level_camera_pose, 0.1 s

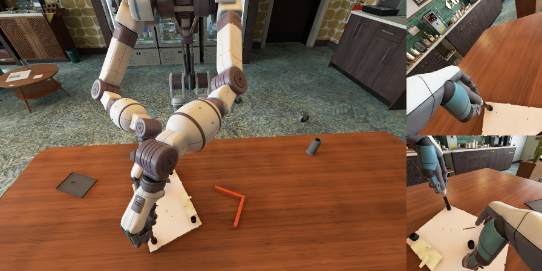R -211 679 409, 42 86 -30, -73 13 -67, 61, tips 22 2 153, 22 113 155, 9 54 92. L -180 592 219, 8 100 1, 46 -5 89, 16, tips 23 -38 153, 34 -81 154, 8 -70 152. Base. Camera 1487, -1 68 73, 100 2 0
R447670352542586470427513433061t500500500i500500500m500500500 L455648305508600501546495589016t500500500i500500500m500500500 B500500500

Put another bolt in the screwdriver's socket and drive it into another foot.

L455648305508600501546495589002t505469488i496521492m500506498
